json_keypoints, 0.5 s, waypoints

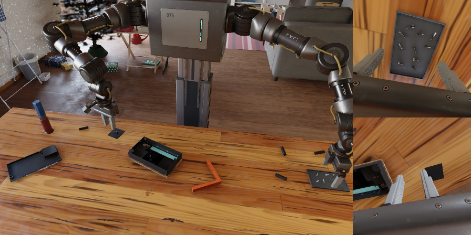R 459 -269 153, -1 0 -100, -29 -96 0, 34. L 392 707 46, 0 0 -100, 99 12 0, 110. Base. Camera 1221 291 892, -75 -23 -62, -28 96 -2
{"right": {"points": [459.3, -269.4, 272.8, 466.4, -242.8, 152.9, 450.9, -294.9, 152.7]}, "left": {"points": [392.5, 706.1, 166.1, 456.6, 714.4, 46.0, 327.7, 698.9, 46.3]}, "base": [0.0, 0.0, 0.000]}

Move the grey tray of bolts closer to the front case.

{"right": {"points": [459.3, -269.4, 272.8, 466.4, -242.9, 152.8, 450.9, -295.0, 152.7]}, "left": {"points": [393.3, 709.1, 132.5, 457.4, 717.4, 12.3, 328.5, 701.8, 12.6]}, "base": [0.0, 0.0, -0.001]}
